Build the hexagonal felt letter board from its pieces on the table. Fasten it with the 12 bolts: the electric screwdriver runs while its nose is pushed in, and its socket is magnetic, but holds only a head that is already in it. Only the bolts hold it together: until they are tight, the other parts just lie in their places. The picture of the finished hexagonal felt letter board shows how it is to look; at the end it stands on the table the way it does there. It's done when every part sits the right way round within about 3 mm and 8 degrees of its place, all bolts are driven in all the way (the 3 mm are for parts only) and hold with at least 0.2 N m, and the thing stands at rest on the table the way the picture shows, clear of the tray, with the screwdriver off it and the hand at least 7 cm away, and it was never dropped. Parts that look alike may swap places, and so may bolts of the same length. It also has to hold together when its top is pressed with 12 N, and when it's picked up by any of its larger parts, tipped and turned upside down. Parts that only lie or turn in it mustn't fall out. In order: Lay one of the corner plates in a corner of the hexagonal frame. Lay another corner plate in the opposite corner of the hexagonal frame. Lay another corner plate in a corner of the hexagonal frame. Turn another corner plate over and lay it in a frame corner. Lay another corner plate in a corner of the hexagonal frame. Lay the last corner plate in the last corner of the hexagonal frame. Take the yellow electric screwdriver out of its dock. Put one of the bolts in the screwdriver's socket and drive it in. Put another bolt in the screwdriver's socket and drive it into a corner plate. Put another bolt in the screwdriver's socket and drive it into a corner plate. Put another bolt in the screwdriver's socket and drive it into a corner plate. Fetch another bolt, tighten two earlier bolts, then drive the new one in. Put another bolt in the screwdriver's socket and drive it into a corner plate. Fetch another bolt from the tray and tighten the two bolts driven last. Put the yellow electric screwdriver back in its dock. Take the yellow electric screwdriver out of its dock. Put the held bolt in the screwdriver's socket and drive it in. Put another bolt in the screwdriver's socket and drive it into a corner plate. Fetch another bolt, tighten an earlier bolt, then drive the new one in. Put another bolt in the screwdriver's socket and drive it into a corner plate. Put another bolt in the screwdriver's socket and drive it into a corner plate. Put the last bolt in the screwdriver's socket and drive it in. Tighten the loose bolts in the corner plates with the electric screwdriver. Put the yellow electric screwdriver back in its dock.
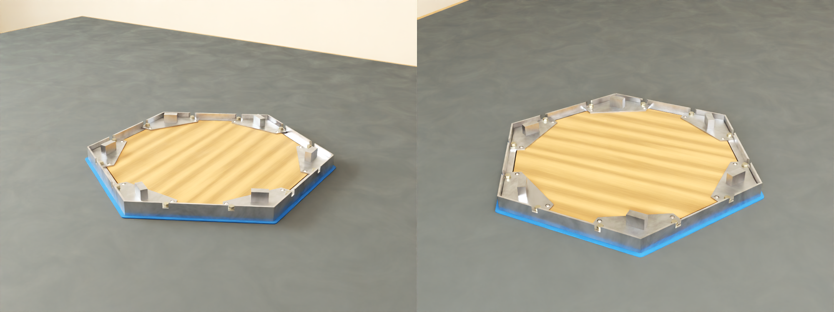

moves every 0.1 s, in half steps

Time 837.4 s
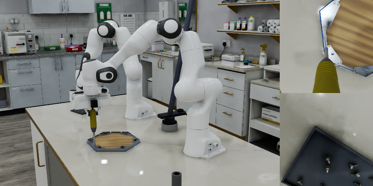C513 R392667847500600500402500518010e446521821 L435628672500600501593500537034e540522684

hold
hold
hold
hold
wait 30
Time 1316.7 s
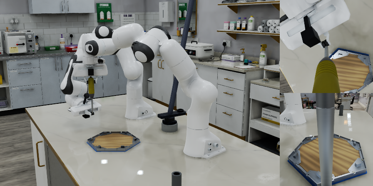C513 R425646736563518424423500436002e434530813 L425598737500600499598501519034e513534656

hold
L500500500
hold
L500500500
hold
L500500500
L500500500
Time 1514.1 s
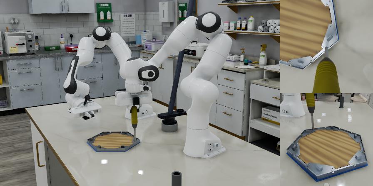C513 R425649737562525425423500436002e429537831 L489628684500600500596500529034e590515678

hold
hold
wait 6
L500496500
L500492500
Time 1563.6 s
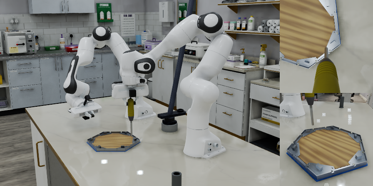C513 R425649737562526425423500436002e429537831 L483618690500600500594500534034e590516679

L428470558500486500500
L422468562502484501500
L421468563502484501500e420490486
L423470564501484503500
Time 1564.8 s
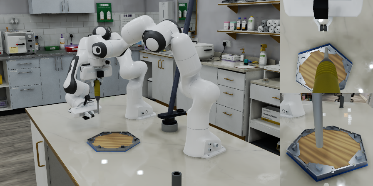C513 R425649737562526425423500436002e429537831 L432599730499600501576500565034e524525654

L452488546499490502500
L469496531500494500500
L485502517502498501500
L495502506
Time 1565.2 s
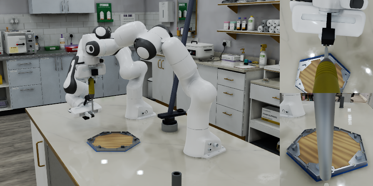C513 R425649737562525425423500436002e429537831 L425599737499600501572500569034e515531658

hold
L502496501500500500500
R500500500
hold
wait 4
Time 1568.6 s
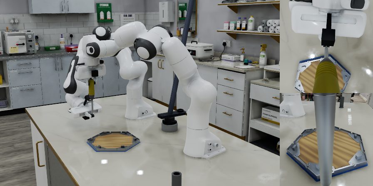C513 R425649737562525425423500436002e429537831 L425600737499600501572500569034e516531658

L500506500
L500504500
hold
L498502499
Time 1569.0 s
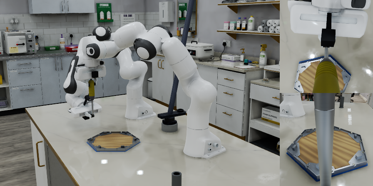C513 R425649737562525425423500436002e429537831 L425601737499600501572500569034e515531658

hold
L500500500
hold
L500500500
hold
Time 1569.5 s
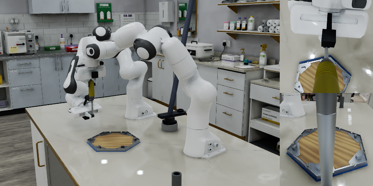C513 R425649737562525425423500436002e429537831 L425602737499600501572500569034e515532658

L500500500
hold
L500500500
hold
L500502500
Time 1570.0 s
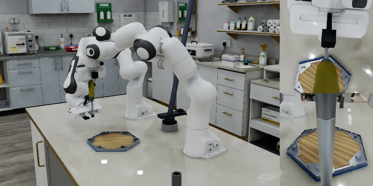C513 R425649737562525425423500436002e429537831 L425602737499600501572500569034e515532658

hold
hold
R500498500
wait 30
R500500500500500500514
R500500500500500500508
hold
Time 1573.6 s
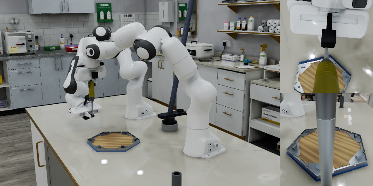C513 R425649737562526425423500436010e429537831 L425603737499600501572500569034e515532658

hold
hold
hold
hold
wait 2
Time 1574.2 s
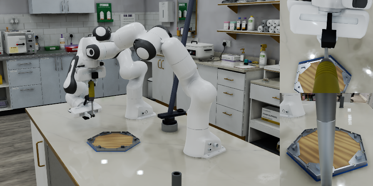C513 R425649737562526425423500436010e429537831 L425603737499600501572500569034e515532658

R496502503 L500494500
R493502510 L503490499
R487504522501500503500 L505488498
R480506535504498506504 L514490494
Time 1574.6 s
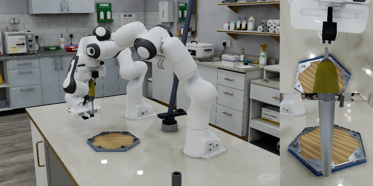C513 R423650739561526426423499436010e430537832 L425601737499600501572500569034e516531658

R472506551508498511500 L531494487
R469506567510498516500 L549502482
R465510579513496522497 L568512476
R463512587515494528500 L580520471
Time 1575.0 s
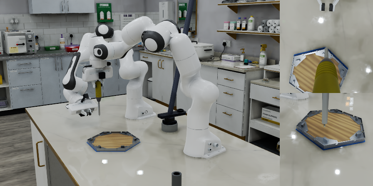C513 R416652755558541430425494434014e435531832 L438603732498600501572500569034e525524655

R463510591517494529500e541466498 L583524468
R464512594517494529500 L586526467
R464512594520492528500 L586524467
R463512596520492528500 L586528467
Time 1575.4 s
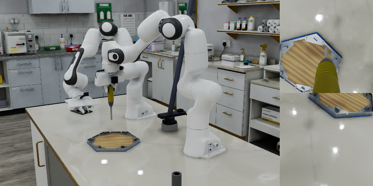C513 R408654776550561439430487429011e444524831 L457609725499600502572500569034e546514660

R463512596520492528500 L584530466e637486602
R463512596520490528500 L582530465
R461510595520490528500 L577524467
R461512595522490527500 L570526472
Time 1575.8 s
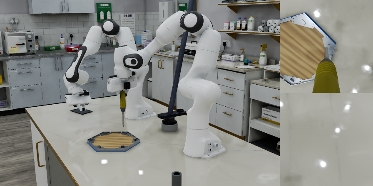C513 R399657797540578451438483423011e449521830 L474616718498600502572500569034e572513677

R463512596522490527500 L555524480
R461510595521490526500 L538520488
R459512596521488524500e506500514 L521514493498500499500
R459512596523488525500 L508510497
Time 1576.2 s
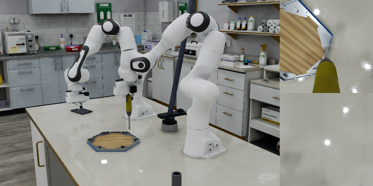C513 R391659818528590467448485416011e451521832 L481620716499600501572500569034e581514679

R461510595523488525500
R460508592523488525500
R462510593524488523500
R464512594524488523500 L500498500
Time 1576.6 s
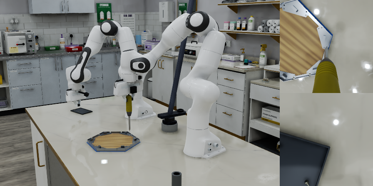C513 R383661839513598485458491410011e450521834 L481621716499600501572500569034e580514679

R464516589522490522500
R467518580520490519500
R474518561515492514500
R481516542512494511500e485516517
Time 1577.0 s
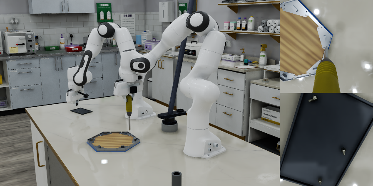C513 R376664854502600497465498406011e447525838 L481621716499600501572500569034e580514679

R491516522
R496512509503500504500
hold
R500502500502500501500
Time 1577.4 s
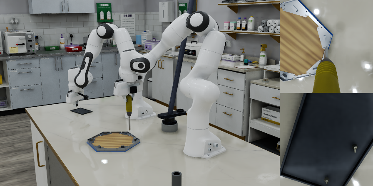C513 R376666856500600500466500406011e445527840 L481621716499600501572500569034e580514679

hold
hold
hold
hold
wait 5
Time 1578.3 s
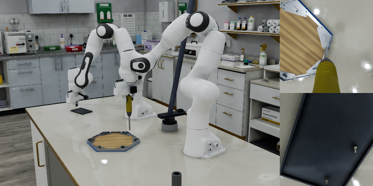C513 R376666856500600500466500406011e445527840 L481621716499600501572500569034e580514679

hold
hold
hold
hold
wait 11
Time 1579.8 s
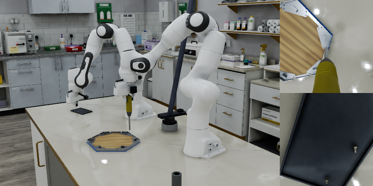C513 R376666856500600500466500406011e445527840 L481621716499600501572500569034e580514679

hold
hold
hold
hold
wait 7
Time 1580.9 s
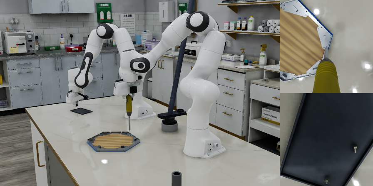C513 R376666856500600500466500406011e445527840 L481621716499600501572500569034e580514679

hold
hold
hold
hold
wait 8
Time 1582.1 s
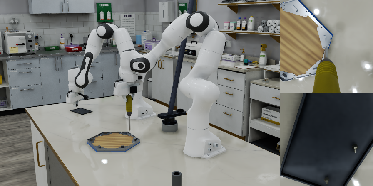C513 R376666856500600500466500406011e445527840 L481621716499600501572500569034e580514679

hold
hold
hold
hold
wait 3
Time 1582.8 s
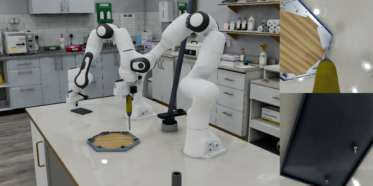C513 R376666856500600500466500406011e445527840 L481621716499600501572500569034e580514679

hold
hold
hold
hold
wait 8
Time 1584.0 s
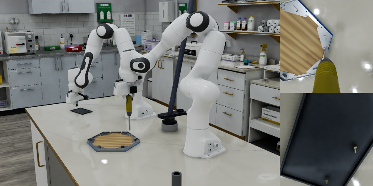C513 R376666856500600500466500406011e445527840 L481621716499600501572500569034e580514679

hold
hold
hold
hold
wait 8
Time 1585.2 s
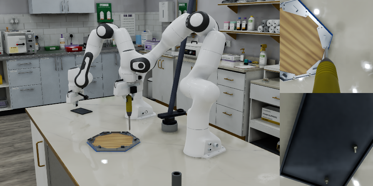C513 R376666856500600500466500406011e445527840 L481621716499600501572500569034e580514679

hold
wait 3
L500500500
R500504500 L504506497
R500510500 L506512496
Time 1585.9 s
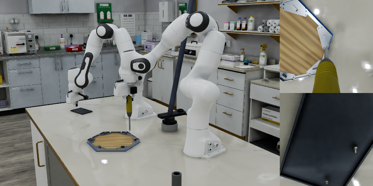C513 R376667856500600500466500406011e445527840 L481621715499600501572500569034e580514678

R500518500 L505516498
R501522498 L503516499
R501524498 L501514498
R499520502 L500508500
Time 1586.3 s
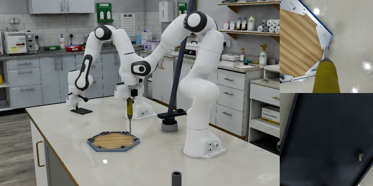C513 R376672856500600500466500406011e442529841 L482625715499600501572500569034e578513678

R500514500 L499504502
R500508500 L500502500
R500506500 L500502500
hold
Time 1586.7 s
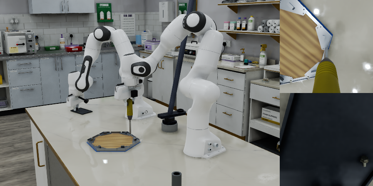C513 R376674856500600500466500406011e440531842 L482626715499600501572500569034e577513678

R500502500 L500500500
L500500500
L500502500
hold
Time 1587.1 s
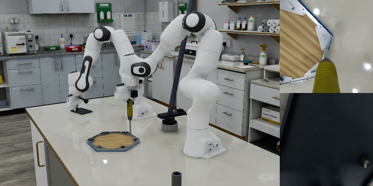C513 R376674856500600500466500406011e440531842 L482627715499600501572500569034e576513678

L501500498
L500500500
L500500500
L500500500
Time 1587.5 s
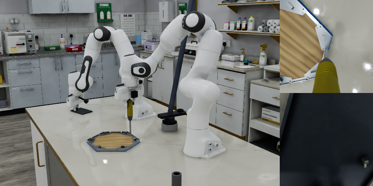C513 R376674856500600500466500406011e440531842 L482627715499600501572500569034e576513677

hold
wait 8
R500500500500500500497
R500500500500500500504
hold
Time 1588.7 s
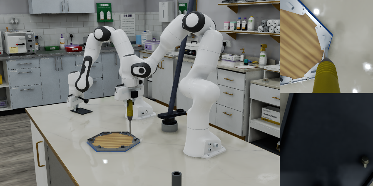C513 R376674856500600500466500406007e440531842 L482627715499600501572500569034e576513677

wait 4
R500498500
R500494500
R500492500
R500492500
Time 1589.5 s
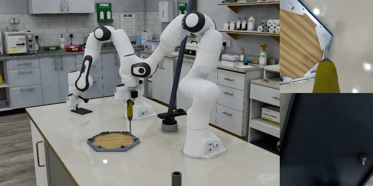C513 R376673856500600500466500406007e441531842 L482627715499600501572500569034e576513677

R500494500
R498494499
hold
R500498500
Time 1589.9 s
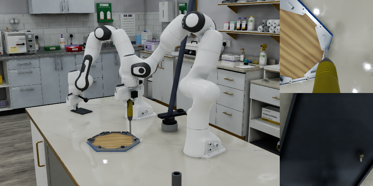C513 R376672856500600500466500406007e441530841 L482627715499600501572500569034e576513677

hold
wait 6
R504500497 L500500500
R511500492 L500504500
R516500486 L500508500
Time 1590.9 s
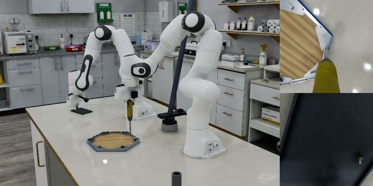C513 R377672855500600500466500406007e442529841 L482627715499600501572500569034e575513677

R519504485 L500510500
R514508489 L501510498
R507510495
R500508500
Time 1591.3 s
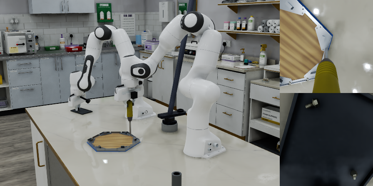C513 R380673853500600500466500406007e442529840 L482628715499600501572500569034e574513677

L502506501
R500502500500500500514
R500500500500500500504
L501508498
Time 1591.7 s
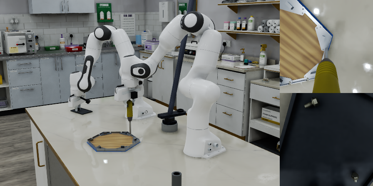C513 R379674853500600500466500406021e441530840 L482628715499600501572500569034e574513677

hold
hold
hold
hold
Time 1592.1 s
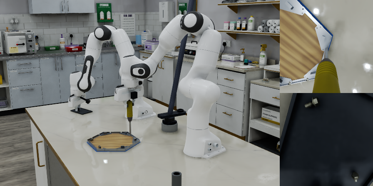C513 R379673853500600500466500406011e441530840 L482628715499600501572500569034e574513677

hold
hold
hold
L502508501
